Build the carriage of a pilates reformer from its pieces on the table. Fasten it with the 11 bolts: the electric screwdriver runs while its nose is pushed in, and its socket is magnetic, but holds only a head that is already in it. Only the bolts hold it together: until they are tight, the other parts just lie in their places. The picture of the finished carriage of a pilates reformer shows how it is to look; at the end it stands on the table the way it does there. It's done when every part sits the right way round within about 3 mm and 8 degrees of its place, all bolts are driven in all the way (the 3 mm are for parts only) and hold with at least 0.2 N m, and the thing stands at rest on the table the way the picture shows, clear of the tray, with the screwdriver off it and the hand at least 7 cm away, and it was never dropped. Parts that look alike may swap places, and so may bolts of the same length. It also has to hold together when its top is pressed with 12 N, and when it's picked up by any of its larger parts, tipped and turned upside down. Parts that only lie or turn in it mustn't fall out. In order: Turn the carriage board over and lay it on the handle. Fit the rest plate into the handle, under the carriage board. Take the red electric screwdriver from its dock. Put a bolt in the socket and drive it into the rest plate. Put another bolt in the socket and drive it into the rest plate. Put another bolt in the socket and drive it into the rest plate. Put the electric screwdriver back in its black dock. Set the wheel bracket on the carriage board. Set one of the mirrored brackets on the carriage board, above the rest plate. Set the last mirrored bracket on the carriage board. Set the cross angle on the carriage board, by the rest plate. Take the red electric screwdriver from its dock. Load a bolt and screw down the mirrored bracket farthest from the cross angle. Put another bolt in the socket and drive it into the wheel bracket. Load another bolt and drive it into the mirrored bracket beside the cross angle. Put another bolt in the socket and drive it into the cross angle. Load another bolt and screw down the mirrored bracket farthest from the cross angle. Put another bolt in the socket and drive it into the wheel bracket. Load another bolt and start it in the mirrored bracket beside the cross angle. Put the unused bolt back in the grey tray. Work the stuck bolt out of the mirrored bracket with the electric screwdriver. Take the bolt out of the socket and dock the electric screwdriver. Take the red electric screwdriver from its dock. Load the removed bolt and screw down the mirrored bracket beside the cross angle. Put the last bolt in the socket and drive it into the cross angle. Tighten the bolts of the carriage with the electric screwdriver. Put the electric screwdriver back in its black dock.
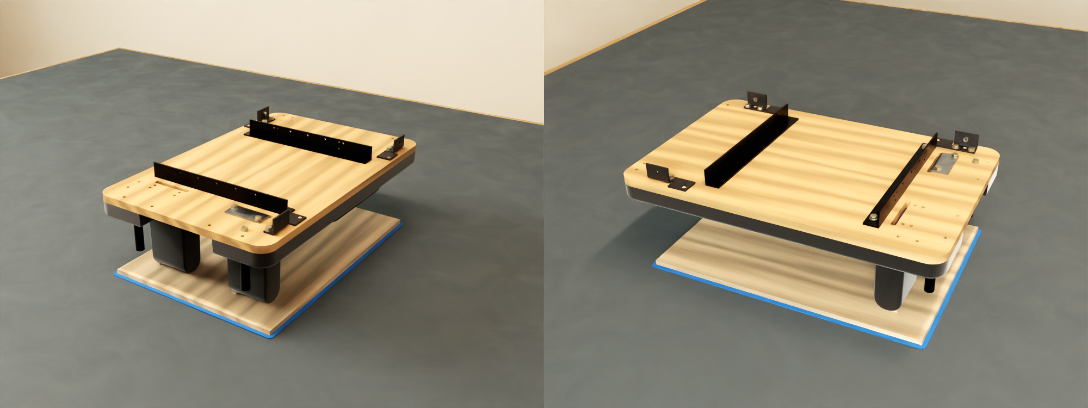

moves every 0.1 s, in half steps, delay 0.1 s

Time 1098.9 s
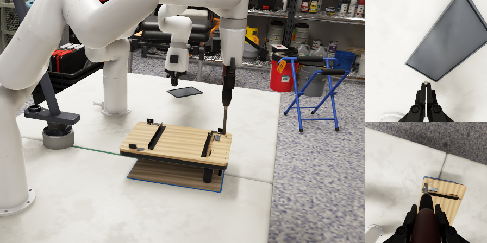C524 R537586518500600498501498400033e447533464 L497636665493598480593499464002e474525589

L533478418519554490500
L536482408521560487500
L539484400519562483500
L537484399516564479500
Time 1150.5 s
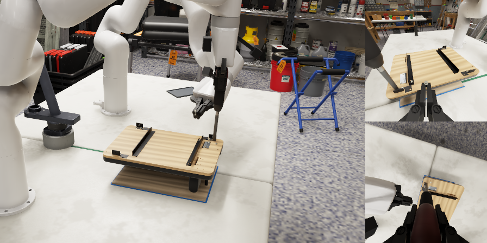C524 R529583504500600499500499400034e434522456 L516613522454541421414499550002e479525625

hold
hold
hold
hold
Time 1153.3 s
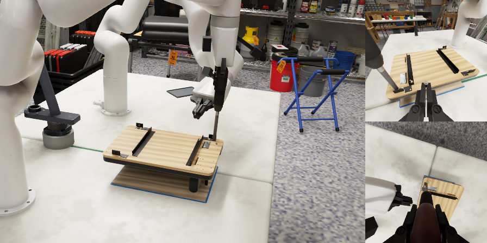C524 R528583504500600499500499400033e434522456 L516613522454541421414499550002e479525625

hold
hold
hold
hold
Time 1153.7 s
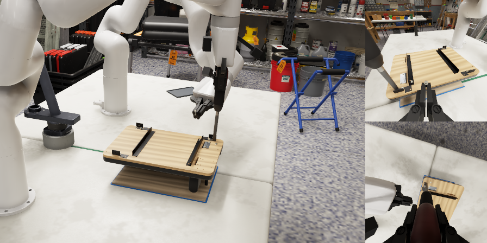C524 R528583504500600499500499400033e434522456 L516613522454541421414499550002e479525625

hold
hold
hold
hold
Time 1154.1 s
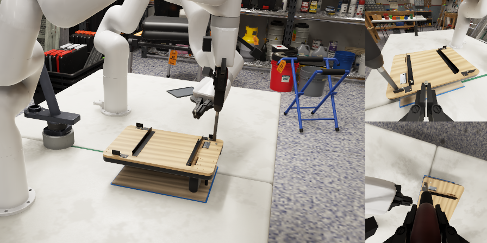C524 R528583505500600499500499400033e434522456 L516613522454541421414499550002e479525625

hold
hold
hold
hold
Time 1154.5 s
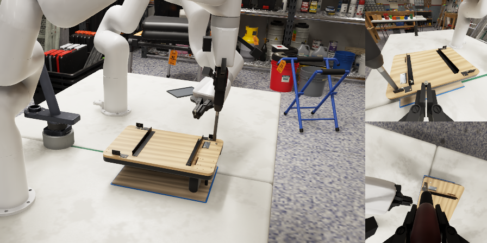C524 R528583504500600499500499400033e434522456 L516613522454541421414499550002e479525625

L499500497
R503502499 L497504489e503500490
R503502502 L493508475
R503504502503500499500 L492512466
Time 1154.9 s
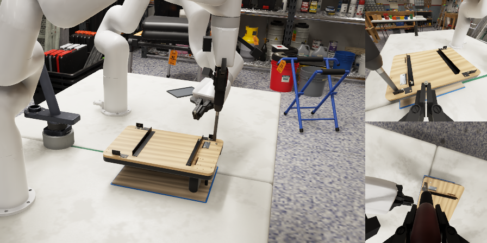C524 R529583505500600499500499400033e435523457 L516614520453541421414499551002e480526624

R504502505500500500500 L491516463
R505502503 L491518463
R505500503500500500500 L493520468
R505500503500500500500 L497522480
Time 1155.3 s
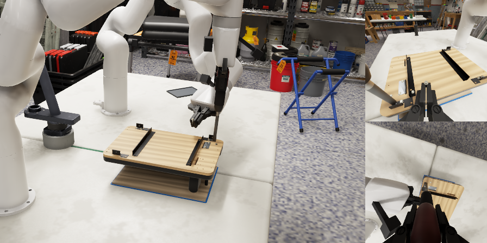C524 R529583505498600498500498400033e436524457 L514618512453541421414499551002e485529622

R505502503 L499522490e512510491
R502500504500500500500 L502518497
L501510498
L502506501
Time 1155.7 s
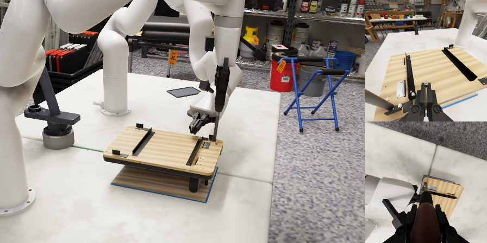C524 R530583506497600496500496400033e438525458 L514622511454541421414499550002e488531621

hold
hold
hold
R502502501
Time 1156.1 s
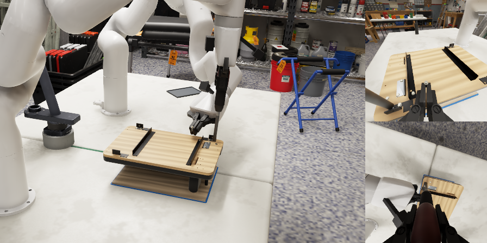C524 R530583506497600496500496400033e438525458 L514622511454541421414499550002e488531621

hold
hold
hold
hold
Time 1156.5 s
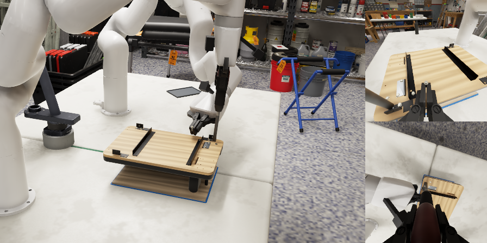C524 R530583506497600497500497400033e438525458 L514622511454541421414499550002e488531621

hold
hold
hold
hold
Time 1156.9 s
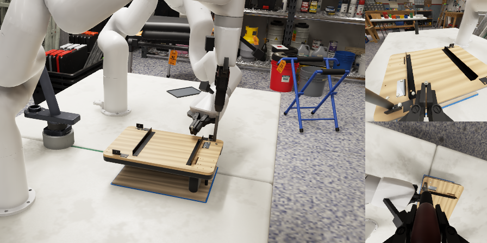C524 R530583506497600497500497400034e438525458 L514622511454541421414499550002e488531621

L500502500
hold
L500504500
L500504500
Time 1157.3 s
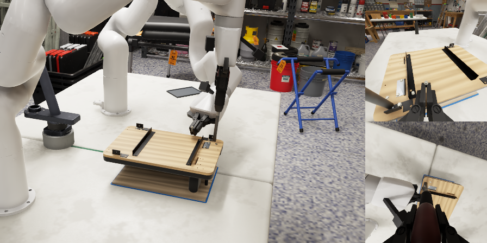C524 R530583506497600497500497400033e438525458 L514622511454541421414499550002e488532621

L500506500
L501506498
L500506500
L500506500
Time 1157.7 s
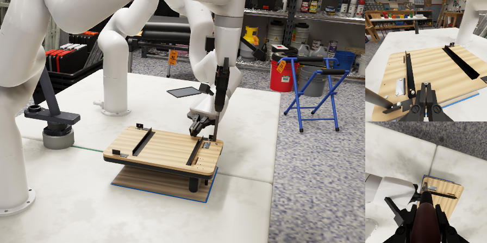C524 R530583506497600497500497400033e438525458 L514623511454541421414499550002e489533621

L500506500
L500504500
hold
hold
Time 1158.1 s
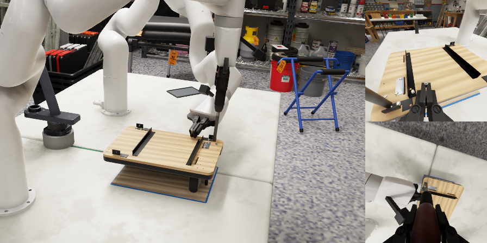C524 R530583506497600497500497400033e438525458 L514624511454541421414499550002e489533621

hold
hold
hold
hold
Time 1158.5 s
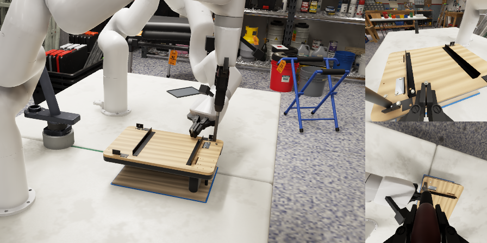C524 R530583506497600496501496400033e438525458 L514624511454541421414499550002e489533621

hold
hold
hold
hold
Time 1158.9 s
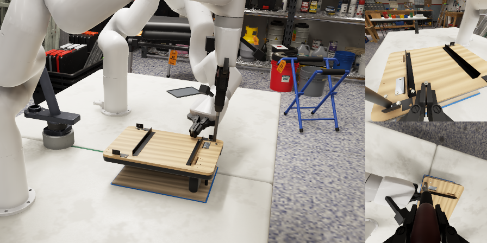C524 R530583506497600497500497400034e438525458 L514624511454541421414499550002e489533621

hold
hold
hold
hold
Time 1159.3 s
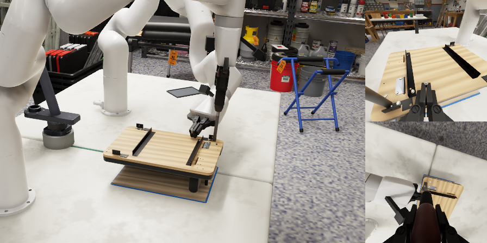C524 R530583506497600496500496400033e438525458 L514624511454541421414499550002e489533621

hold
hold
hold
hold
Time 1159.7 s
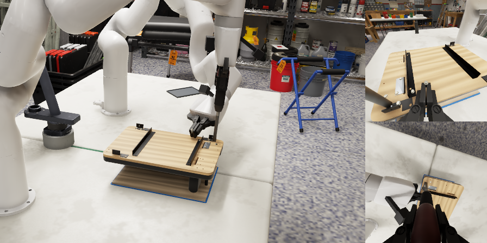C524 R530583506497600496501496400033e438525458 L514624511454541421414499550002e489533621

hold
hold
hold
hold
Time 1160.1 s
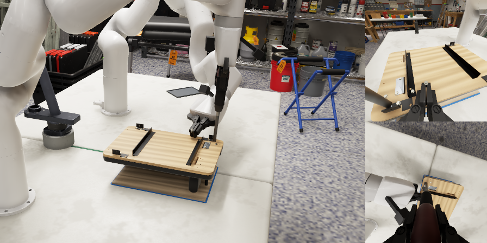C524 R530583506497600496501496400033e438525458 L514624511454541421414499550002e489533621

hold
hold
hold
hold
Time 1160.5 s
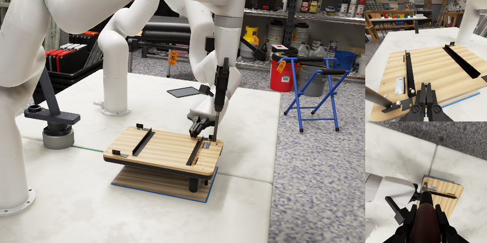C524 R530583506497600496500496400033e438525458 L514624511454541421414499550002e489533621

hold
hold
hold
hold
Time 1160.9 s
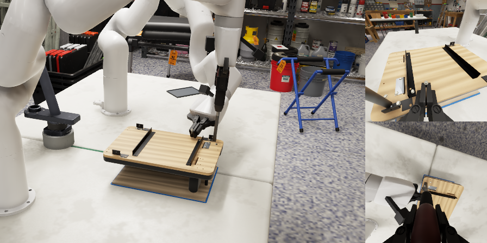C524 R530583506497600496500496400033e438525458 L514624511454541421414499550002e489533621

hold
hold
hold
R502500501
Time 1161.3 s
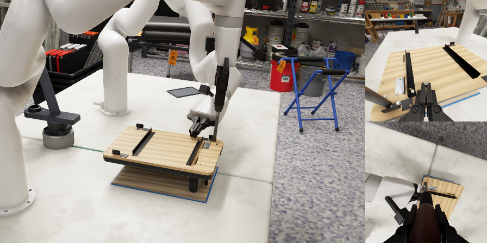C524 R530583506497600496500496400033e438525458 L514624511454541421414499550002e489533621

R503498499 L500502500
R503496499 L500504500
R502494501
R502492501
